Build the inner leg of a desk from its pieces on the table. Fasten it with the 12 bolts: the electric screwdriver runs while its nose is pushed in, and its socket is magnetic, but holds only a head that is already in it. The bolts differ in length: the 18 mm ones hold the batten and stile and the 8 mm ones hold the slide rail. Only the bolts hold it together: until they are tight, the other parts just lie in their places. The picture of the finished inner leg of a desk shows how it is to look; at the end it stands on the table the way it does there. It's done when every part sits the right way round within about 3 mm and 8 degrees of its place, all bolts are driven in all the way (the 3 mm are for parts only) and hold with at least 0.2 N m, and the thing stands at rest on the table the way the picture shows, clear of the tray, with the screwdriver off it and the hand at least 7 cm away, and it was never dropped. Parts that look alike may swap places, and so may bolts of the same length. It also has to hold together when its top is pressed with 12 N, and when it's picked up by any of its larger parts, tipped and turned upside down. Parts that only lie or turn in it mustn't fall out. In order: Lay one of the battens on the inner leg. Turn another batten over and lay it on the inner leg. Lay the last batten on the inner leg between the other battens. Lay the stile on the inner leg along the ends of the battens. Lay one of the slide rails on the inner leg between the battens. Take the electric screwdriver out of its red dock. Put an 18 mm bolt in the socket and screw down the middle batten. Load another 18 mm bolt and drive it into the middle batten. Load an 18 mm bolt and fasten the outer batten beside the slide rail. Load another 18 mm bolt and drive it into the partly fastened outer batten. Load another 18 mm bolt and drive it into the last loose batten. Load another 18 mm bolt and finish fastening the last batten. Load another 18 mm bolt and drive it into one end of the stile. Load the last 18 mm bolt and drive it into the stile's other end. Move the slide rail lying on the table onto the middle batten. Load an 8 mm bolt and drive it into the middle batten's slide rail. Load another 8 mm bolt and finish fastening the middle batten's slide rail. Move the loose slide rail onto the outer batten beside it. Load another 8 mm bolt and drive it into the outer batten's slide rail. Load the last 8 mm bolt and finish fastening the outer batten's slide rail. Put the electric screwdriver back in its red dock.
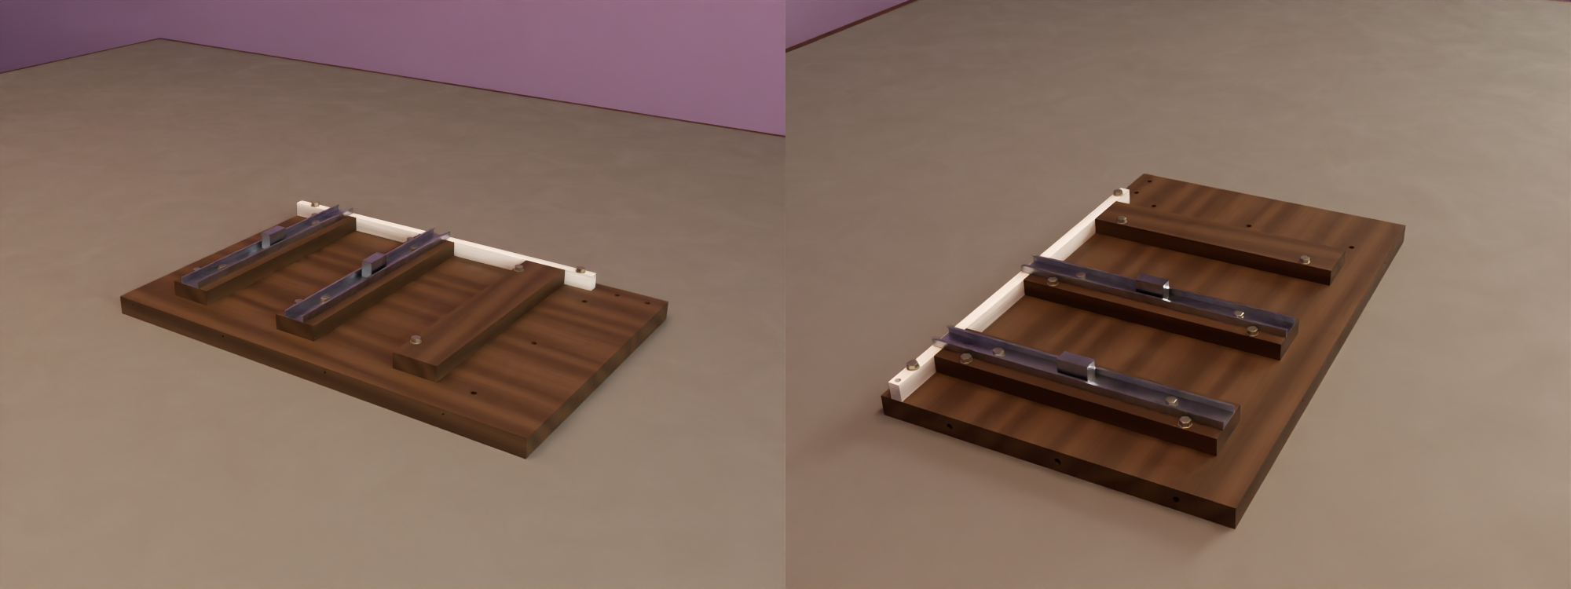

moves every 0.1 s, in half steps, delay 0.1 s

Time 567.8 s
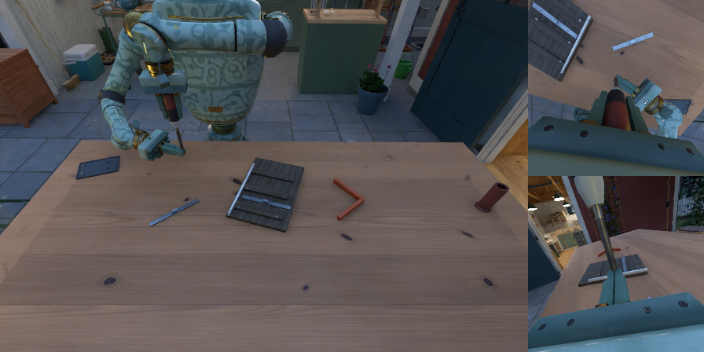C544 R436637419596510473473500404001e347630496 L435604419500600500401500489031e505554436

hold
hold
hold
hold
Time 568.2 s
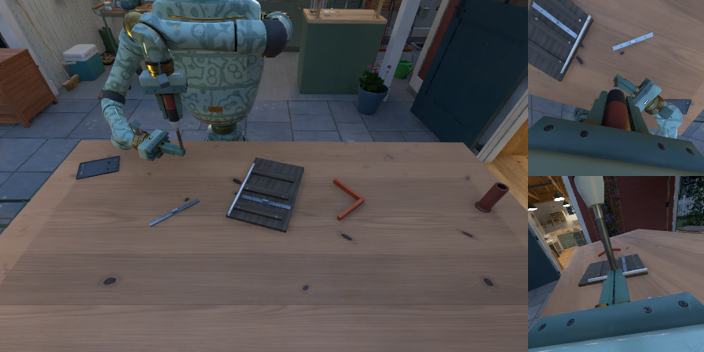C544 R436637419596510473473500404001e347630496 L435604419500600500401500489031e505554436

hold
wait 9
R499500502500500500522
hold
hold
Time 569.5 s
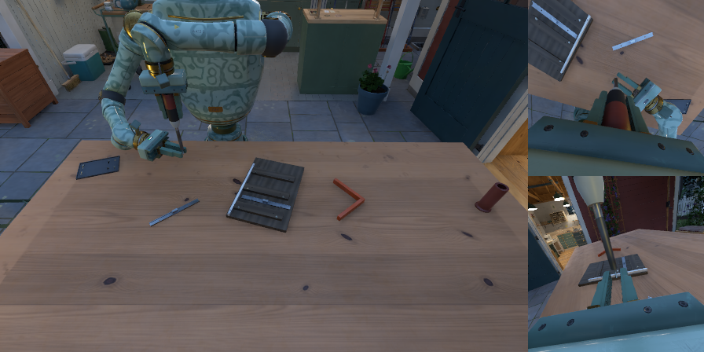C544 R436638419596509473473500404024e347630497 L435604419500600500401500489031e505554436

R502498501 L502498501
R494498501 L509496501
R480498506 L523494498
R458502512502502504500 L545496495500504500500
